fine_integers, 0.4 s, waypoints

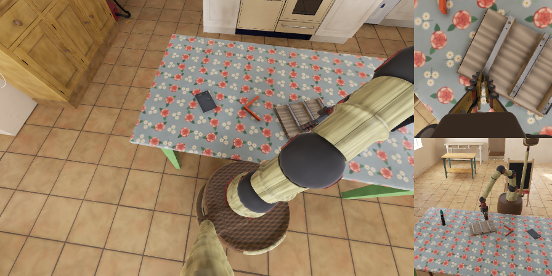R 254 -489 826, 16 11 -98, 41 -91 -4, 6. Base. Camera 30 166 1623, 39 -13 -91, -31 -95 0
25412,-48862,82607,-29846,-6318,-2751,591,0,0,0

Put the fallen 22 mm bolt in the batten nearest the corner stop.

25453,-48762,82238,-29846,-6316,-2760,12,4,13,4
